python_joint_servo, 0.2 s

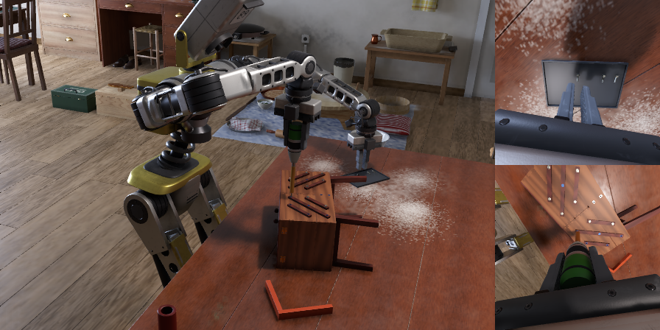R joints 116 27 -95 100 -65 93 -17, 398 -67 313, 0 0 -100, 100 0 0, 37. L joints 67 74 -84 86 -95 73 151, 414 465 48, 0 0 -100, 65 76 0, 12. Torso joints 386. Base. Camera 987 -1352 885, -45 79 -41, 86 50 2
right.servo_j([2.031, 0.463, -1.660, 1.748, -1.139, 1.620, -0.293])
right.gripper.move(0.037)
left.servo_j([1.169, 1.298, -1.471, 1.502, -1.662, 1.277, 2.643])
left.gripper.move(0.012)
torso.move(0.386)
base.move(0.000, 0.000, 0.000)

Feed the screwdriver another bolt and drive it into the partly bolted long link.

right.servo_j([2.030, 0.464, -1.661, 1.749, -1.141, 1.618, -0.292])
right.gripper.move(0.000)
